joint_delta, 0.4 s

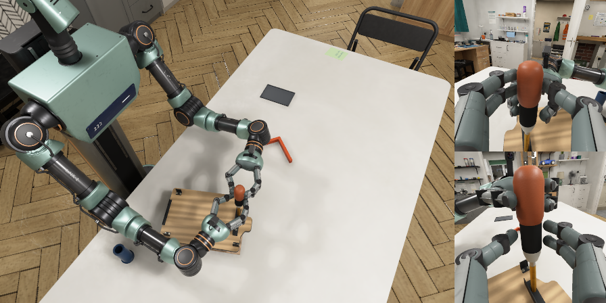R joints 33 3 64 90 -84 8, 619 -27 206, 13 99 -3, 99 -13 -1, 34, tips 0 -26 145, 12 25 147, -12 25 146. L joints 30 -3 76 84 -77 17, 620 -15 255, 21 -98 0, -98 -21 2, 27, tips 0 22 145, 12 -23 146, -12 -23 146. Torso joints 671. Base. Camera 833 -365 1088, -32 46 -83, 86 51 -5

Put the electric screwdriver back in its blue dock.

R501500503499500504510t500495500i500505500m500504500 L501501505501499504485t500468482i500527490m500526490 B500500500
